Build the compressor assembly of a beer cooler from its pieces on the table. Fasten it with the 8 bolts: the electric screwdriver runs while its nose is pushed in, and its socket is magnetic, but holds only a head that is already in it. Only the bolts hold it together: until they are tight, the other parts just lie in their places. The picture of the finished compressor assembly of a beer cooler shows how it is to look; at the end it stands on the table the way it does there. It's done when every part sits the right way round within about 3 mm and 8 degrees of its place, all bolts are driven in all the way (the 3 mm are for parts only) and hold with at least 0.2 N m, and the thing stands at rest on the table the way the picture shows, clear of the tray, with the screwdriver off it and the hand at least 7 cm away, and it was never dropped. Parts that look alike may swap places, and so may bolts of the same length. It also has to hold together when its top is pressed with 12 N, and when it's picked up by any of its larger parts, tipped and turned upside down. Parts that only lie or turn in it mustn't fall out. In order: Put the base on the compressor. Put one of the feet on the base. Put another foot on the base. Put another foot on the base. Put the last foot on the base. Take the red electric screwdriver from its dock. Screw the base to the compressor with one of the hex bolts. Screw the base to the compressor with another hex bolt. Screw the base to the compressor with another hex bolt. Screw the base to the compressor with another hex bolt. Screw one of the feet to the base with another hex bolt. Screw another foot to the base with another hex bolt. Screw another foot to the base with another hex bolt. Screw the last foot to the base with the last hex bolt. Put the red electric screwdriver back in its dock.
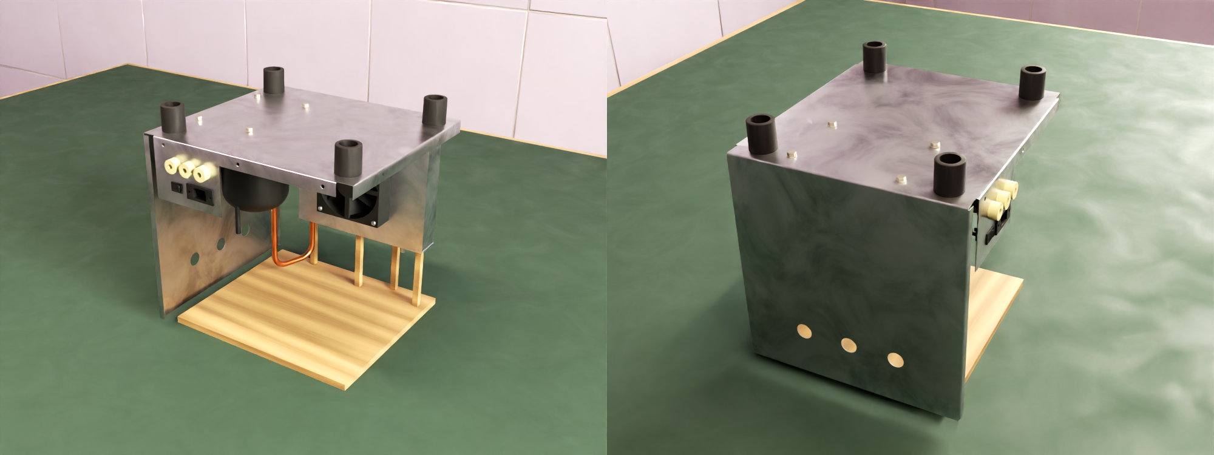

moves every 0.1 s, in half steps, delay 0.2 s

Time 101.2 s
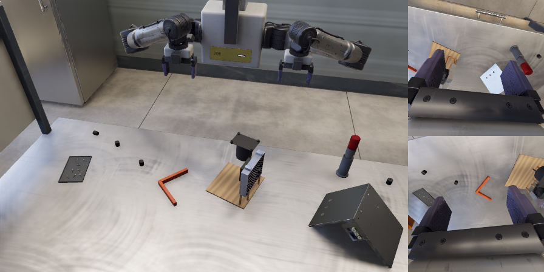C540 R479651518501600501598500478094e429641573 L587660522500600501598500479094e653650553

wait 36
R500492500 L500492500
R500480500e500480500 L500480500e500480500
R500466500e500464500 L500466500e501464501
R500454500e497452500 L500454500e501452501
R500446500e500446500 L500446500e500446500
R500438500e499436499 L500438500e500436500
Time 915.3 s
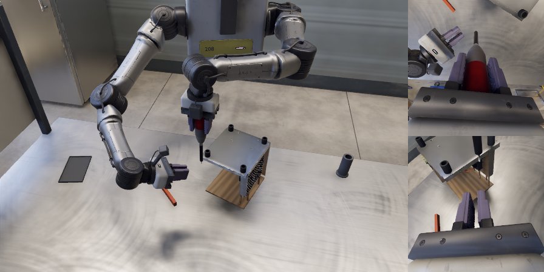C540 R485691431587533536539495408010e416661490 L501648433500600500595500470033e572613472

R475494512475476518500 L580504508
R476492511477476516500 L580504508
R478492509477476516500 L578502510
R476492508475476515500 L568504509
R475492509475476515500 L547514505
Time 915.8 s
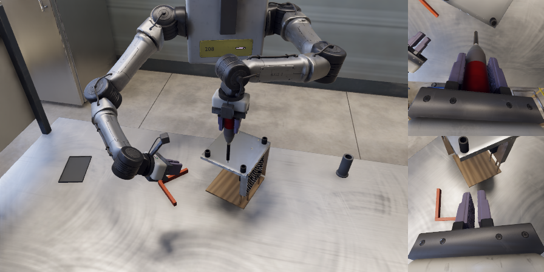C540 R480689434574553542558484420010e413655489 L520650435500600500595500470033e594616472

R475492509477476516500 L524522503
R472494510477476516500 L509520502
R473492508475476515500 L503514500499500501500
R475492509475478515500e479472505
R475490509477478516500
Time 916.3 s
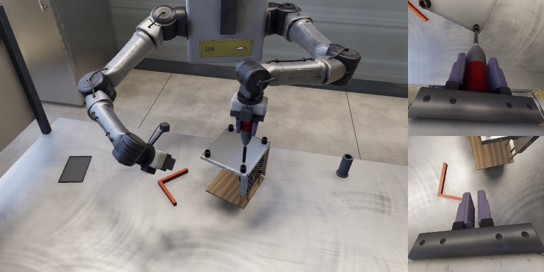C540 R473687437553574542578478441010e409649489 L533654437500600500595500470033e604619474

R475490507477476516500
R473492505475476515500
R473490505475476515500
R473490505477476516500
R473490505477476516500
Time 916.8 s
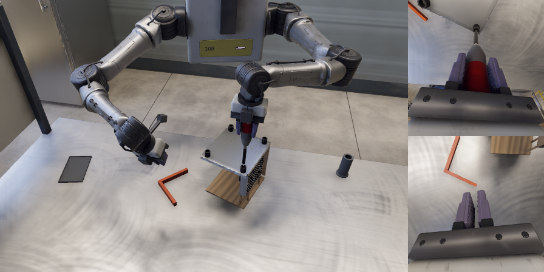C540 R466684439533589533591480465010e404643491 L533655437500600500595500470033e605620474

R473490505475478515500
R475490507475478515500
R475490507477476516500
R476490505478476515500
R479490502479480514500
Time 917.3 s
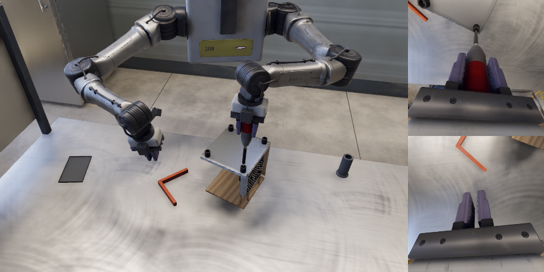C540 R459682441513598516599489489010e398638494 L533655437500600500595500470033e605620474

R485492502485486510500
R490496502490490507500
R494498500
hold
hold
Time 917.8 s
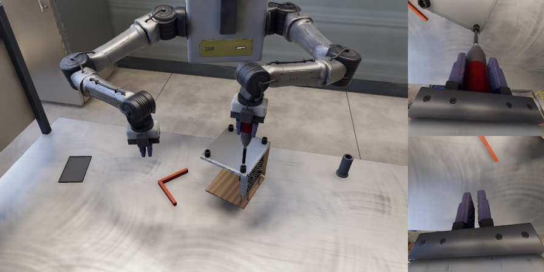C540 R455680442500600502600499506010e394636497 L533655437500600500595500470033e605620474

hold
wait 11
L500504500
L501512501
L501518501
L501516499
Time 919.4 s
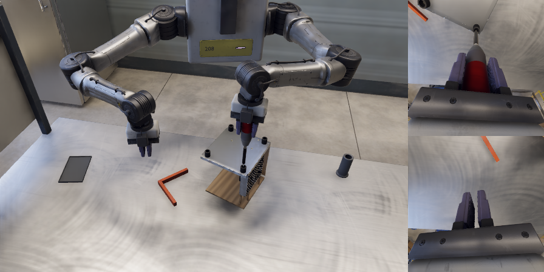C540 R455680442500600502600500506010e394636498 L533655437500600500595500470033e605620474

L501508499
hold
L500498500
hold
hold
